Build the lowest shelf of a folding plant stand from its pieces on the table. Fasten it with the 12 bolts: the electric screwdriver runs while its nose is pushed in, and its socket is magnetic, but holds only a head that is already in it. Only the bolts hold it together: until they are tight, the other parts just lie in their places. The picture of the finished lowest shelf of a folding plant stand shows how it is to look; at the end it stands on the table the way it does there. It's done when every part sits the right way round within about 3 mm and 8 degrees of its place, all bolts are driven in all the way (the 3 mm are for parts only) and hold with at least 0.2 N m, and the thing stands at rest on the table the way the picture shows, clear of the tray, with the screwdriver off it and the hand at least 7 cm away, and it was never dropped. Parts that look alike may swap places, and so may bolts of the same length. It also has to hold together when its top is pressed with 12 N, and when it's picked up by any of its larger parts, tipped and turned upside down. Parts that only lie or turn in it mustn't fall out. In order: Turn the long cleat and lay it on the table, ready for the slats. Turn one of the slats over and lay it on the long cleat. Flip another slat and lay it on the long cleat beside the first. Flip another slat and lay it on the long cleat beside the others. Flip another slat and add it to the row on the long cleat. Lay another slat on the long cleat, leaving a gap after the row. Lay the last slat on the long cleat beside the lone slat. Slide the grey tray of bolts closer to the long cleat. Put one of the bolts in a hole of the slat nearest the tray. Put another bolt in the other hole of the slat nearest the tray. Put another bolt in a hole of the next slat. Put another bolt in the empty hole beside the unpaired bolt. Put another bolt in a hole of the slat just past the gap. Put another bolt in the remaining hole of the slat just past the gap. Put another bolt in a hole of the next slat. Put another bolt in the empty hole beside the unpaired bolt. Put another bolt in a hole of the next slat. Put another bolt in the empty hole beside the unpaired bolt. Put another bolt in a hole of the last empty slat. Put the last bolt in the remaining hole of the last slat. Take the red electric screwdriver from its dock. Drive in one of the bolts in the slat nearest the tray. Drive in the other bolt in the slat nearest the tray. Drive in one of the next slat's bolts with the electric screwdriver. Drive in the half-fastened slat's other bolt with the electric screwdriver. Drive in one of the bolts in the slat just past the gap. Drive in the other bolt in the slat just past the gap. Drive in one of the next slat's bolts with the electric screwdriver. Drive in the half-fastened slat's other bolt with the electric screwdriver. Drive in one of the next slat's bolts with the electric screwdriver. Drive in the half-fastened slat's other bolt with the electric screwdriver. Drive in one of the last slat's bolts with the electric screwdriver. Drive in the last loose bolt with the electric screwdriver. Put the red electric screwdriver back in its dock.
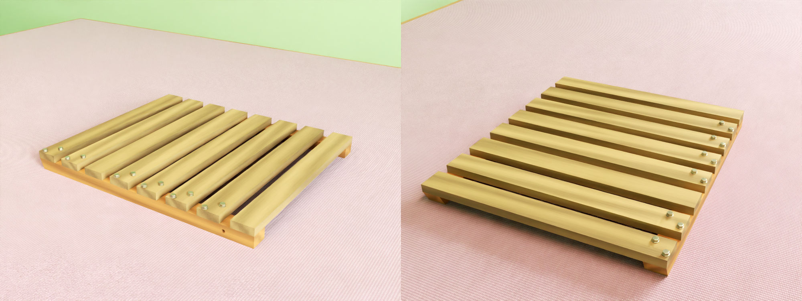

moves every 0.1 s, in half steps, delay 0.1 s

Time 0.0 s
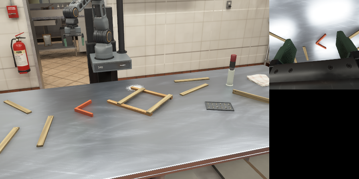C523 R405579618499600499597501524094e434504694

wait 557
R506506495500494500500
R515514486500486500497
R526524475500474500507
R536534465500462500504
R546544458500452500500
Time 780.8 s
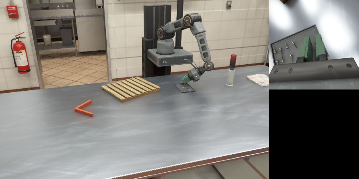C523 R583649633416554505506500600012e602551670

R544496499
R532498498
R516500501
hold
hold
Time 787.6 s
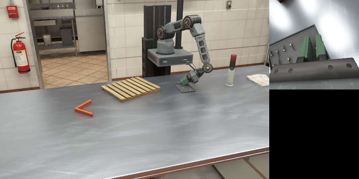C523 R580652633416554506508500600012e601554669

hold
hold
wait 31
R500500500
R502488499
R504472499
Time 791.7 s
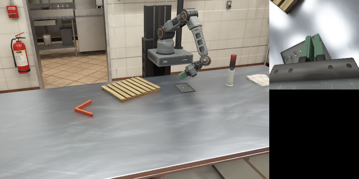C523 R574640631422562511515500599006e595543671

R397498481492524470500
R397498484490524470500
R395498488490524470500
R397498494488524471500
R397498501488524471500
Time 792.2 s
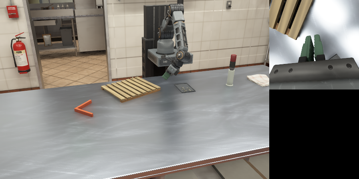C523 R546640626447582521537501593006e571535670

R399500507487522473500
R400502511484522472500
R401502515482524473500
R402500520483524475500
R403502524483522478500
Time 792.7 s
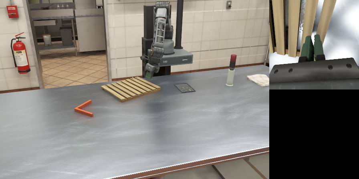C523 R519640628474595517557501582006e550530674

R404502529481522479500
R404504536480522477500
R405504540479522479500
R406506545478522481500
R410504547479522483500
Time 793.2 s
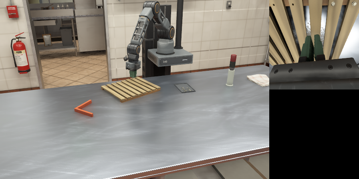C523 R493641637496600502573502569006e531530683

R417508543481520485500
R428514535482516486500
R457524520
R486528505496504498500
R502520499
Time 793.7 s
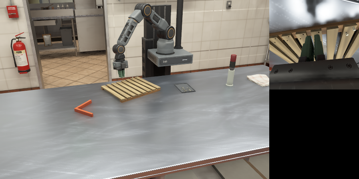C523 R475645646507599488582502558006e517534691

R502506499500500500500
hold
hold
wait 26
R501502502
R500504500
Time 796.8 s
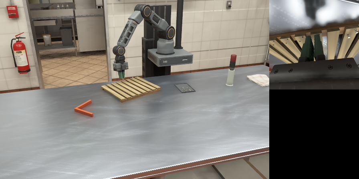C523 R476647646506599488582502557006e516535690

R500508500
R500510500
R500510500
R499506498
hold
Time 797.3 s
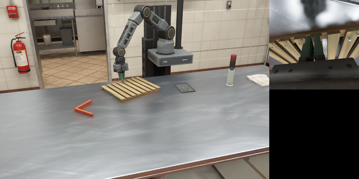C523 R476649646507599488582502557006e515537690

hold
R502502499
hold
R499502498
R500502497
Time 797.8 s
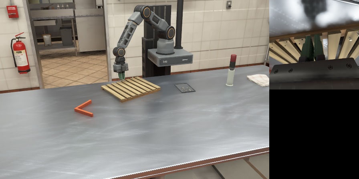C523 R476649646506599487582502557006e515537690

R502502499
hold
R500500500
hold
R502500499
R500502500494500495500
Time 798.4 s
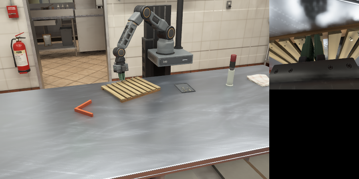C523 R476649645507599488582502557006e515537689

R500502500487500490500
R498504501483500488500
R498504501481500489500
R500504503483500488500
R500502503484500489500
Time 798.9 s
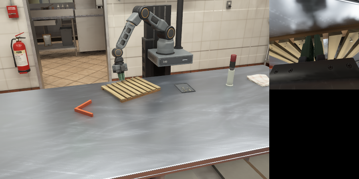C523 R475650646514596477582502557006e512538692

R498502501490500493500
hold
hold
hold
hold
